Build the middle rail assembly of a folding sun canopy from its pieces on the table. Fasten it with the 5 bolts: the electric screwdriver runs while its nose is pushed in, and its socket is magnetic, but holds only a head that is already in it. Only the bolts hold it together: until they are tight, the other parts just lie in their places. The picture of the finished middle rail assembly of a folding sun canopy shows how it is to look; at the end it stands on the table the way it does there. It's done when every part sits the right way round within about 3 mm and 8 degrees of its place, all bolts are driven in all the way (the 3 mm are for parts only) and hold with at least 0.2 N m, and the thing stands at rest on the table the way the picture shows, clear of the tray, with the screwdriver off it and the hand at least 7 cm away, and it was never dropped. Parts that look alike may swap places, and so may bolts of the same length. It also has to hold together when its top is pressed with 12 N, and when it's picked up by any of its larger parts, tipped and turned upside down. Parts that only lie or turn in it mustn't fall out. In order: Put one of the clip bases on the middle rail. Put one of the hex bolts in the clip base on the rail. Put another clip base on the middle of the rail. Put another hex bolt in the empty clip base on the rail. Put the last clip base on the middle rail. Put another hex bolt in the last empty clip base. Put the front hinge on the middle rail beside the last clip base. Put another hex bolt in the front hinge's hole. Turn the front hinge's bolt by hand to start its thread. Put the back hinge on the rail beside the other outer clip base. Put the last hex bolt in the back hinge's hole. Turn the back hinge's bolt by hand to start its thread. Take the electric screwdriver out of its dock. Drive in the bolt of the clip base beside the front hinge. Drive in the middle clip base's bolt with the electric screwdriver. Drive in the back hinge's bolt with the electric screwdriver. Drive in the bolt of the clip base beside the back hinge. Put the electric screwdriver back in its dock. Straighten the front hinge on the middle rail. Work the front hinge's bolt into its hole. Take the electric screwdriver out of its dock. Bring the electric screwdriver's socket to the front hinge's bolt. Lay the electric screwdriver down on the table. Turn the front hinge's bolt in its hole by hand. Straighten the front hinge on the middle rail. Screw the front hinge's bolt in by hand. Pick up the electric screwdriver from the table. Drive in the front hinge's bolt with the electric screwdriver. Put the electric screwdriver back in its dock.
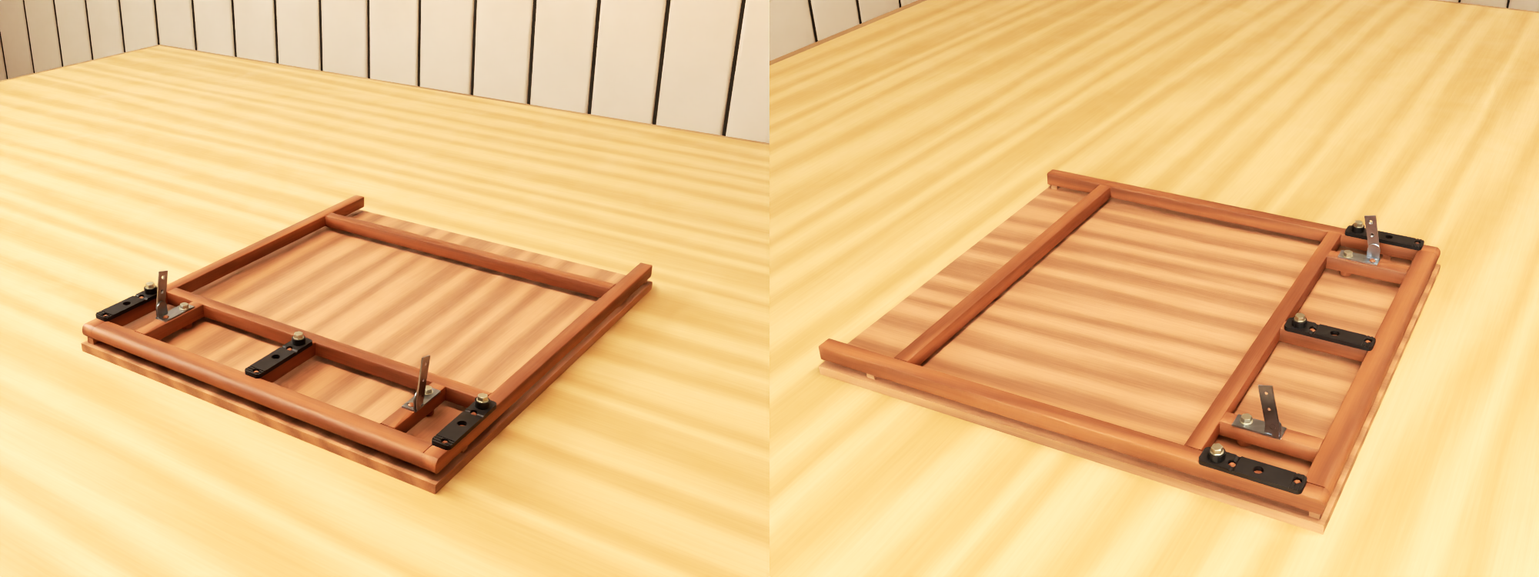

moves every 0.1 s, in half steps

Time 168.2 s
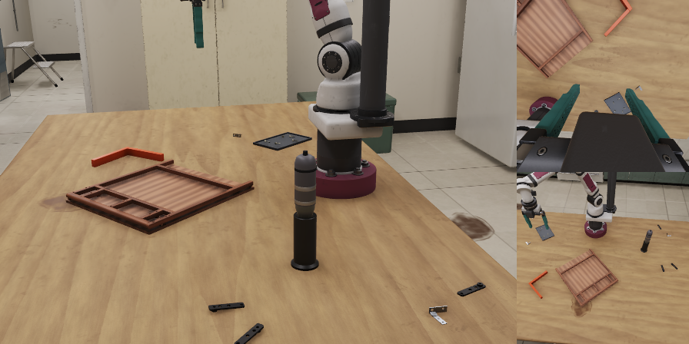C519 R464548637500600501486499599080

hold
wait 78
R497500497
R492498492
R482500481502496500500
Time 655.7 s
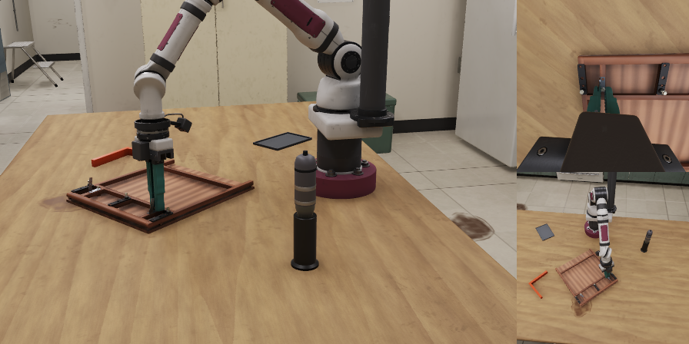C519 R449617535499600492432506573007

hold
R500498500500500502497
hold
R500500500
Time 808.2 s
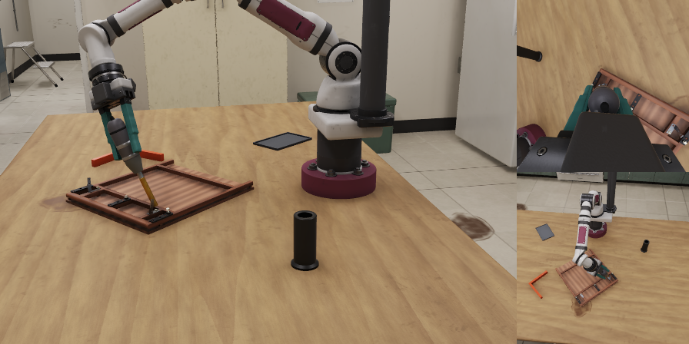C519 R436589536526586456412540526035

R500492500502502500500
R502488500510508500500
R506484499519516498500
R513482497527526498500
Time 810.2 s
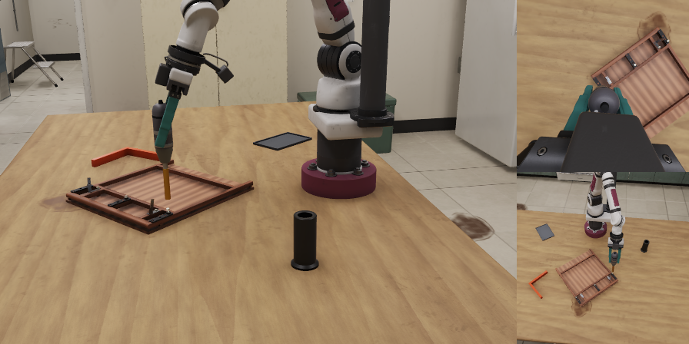C519 R453580528465594495485500599035

hold
hold
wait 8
R498502502
R496510501
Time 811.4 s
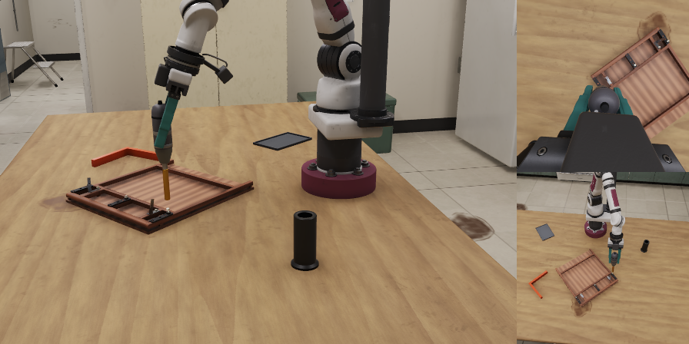C519 R453581528466594495485500599035

R496514501
R498514502
R500512502
R502508500
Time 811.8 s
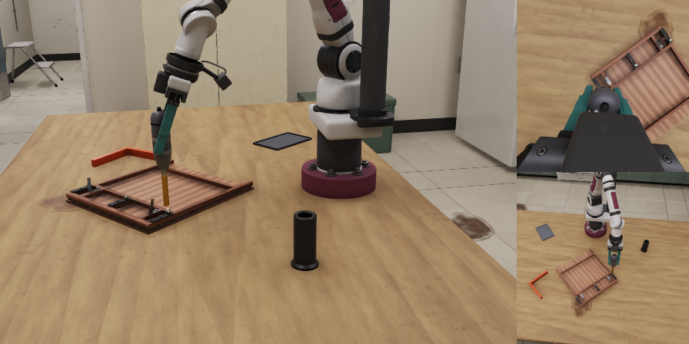C519 R453584529466594495485500599035

R502504500
R500504500
hold
R500500500
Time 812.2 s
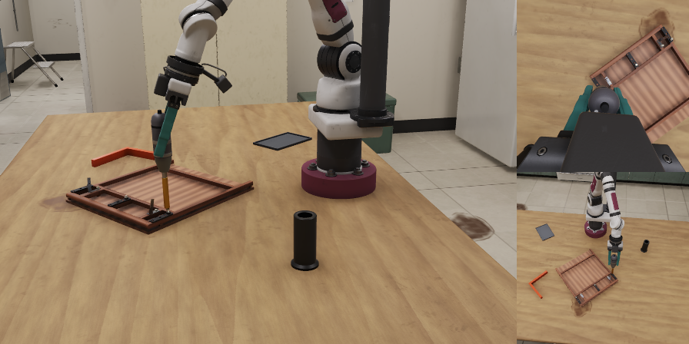C519 R453585529466594495485500599035

R500500500
hold
R500500500
R502500498
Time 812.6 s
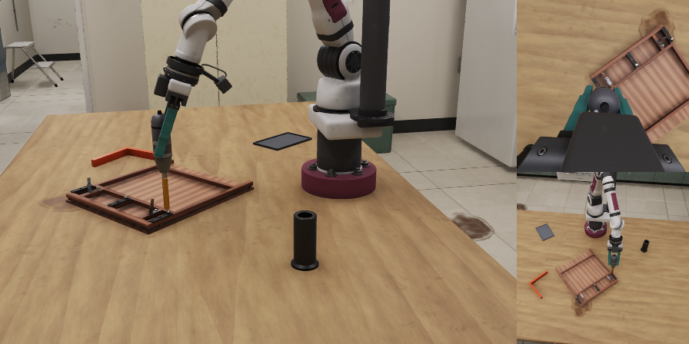C519 R453586529466594495485500599035

R502500500
R502500502
R500500502
hold
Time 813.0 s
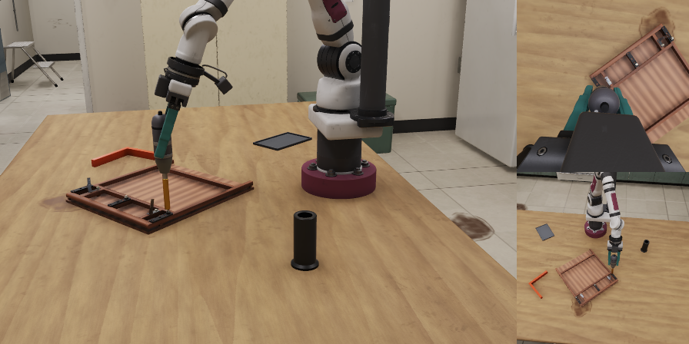C519 R453586529466594495485500599035

R498500500
R498500498
hold
R502498498500500502500
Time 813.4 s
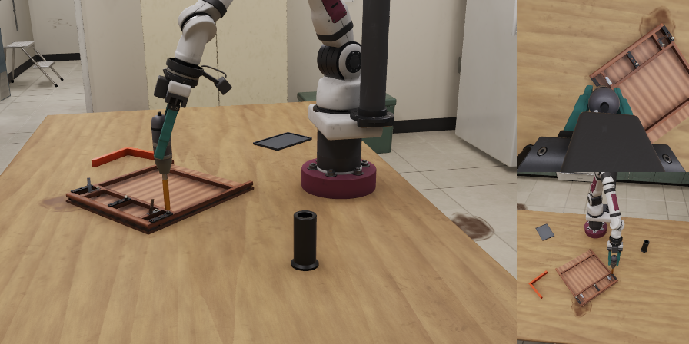C519 R453586529466594495485500599035

hold
R504500501
R502500502
hold
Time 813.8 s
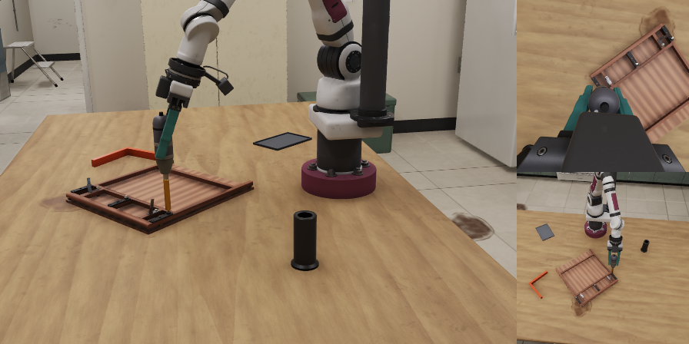C519 R453586529465594495485500599035

R498500502
hold
hold
hold
hold
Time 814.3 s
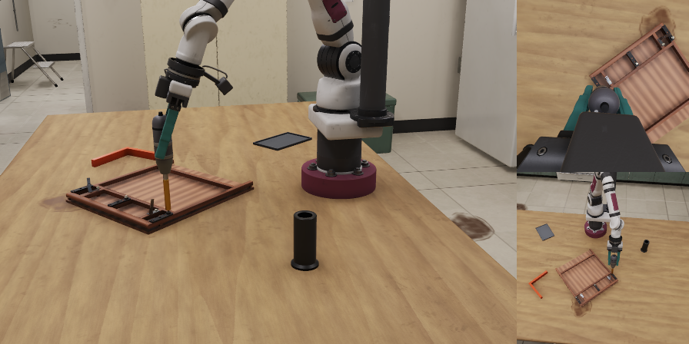C519 R453586529466594495485500599035

hold
hold
hold
hold
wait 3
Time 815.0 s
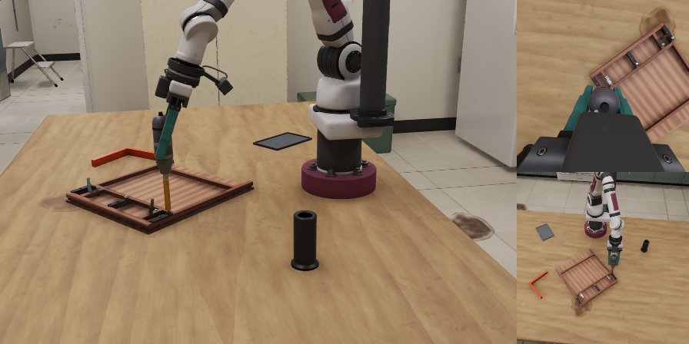C519 R453586529466594495485500599035

hold
hold
hold
hold
R500500500
